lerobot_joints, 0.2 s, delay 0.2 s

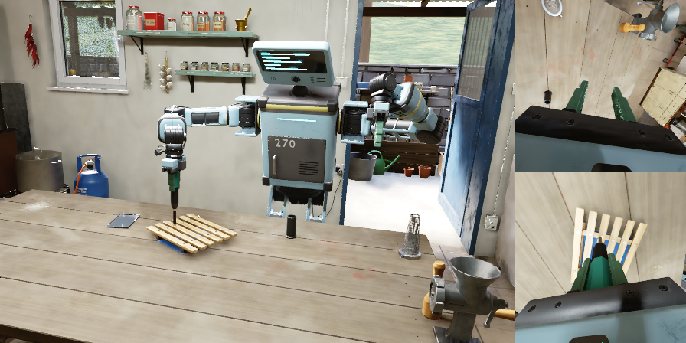R joints 106 69 -92 99 -92 84 124, 470 -427 203, 2 -1 -100, -100 7 -2, 29. L joints 108 63 -53 117 -94 107 140, 457 331 441, 42 0 -91, 91 0 42, 44. Torso joints 467. Base. Camera 1877 245 691, -94 -22 -26, -24 97 3
{"right_j1.pos": 105.6, "right_j2.pos": 69.3, "right_j3.pos": -92.2, "right_j4.pos": 98.9, "right_j5.pos": -92.4, "right_j6.pos": 84.4, "right_j7.pos": 123.5, "right_grip.pos": 27, "left_j1.pos": 107.7, "left_j2.pos": 63.0, "left_j3.pos": -53.4, "left_j4.pos": 117.4, "left_j5.pos": -94.2, "left_j6.pos": 106.8, "left_j7.pos": 140.0, "left_grip.pos": 40, "t1.pos": 466.9, "forward.pos": 0.0, "left.pos": 0.0, "turn_left.pos": 0.0}

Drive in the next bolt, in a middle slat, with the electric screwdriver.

{"right_j1.pos": 104.8, "right_j2.pos": 69.3, "right_j3.pos": -92.7, "right_j4.pos": 98.3, "right_j5.pos": -92.1, "right_j6.pos": 83.7, "right_j7.pos": 122.9, "right_grip.pos": 0, "left_j1.pos": 108.0, "left_j2.pos": 62.5, "left_j3.pos": -53.4, "left_j4.pos": 117.3, "left_j5.pos": -94.2, "left_j6.pos": 107.1, "left_j7.pos": 140.2, "left_grip.pos": 40, "t1.pos": 466.4, "forward.pos": -0.1, "left.pos": -0.2, "turn_left.pos": 0.0}
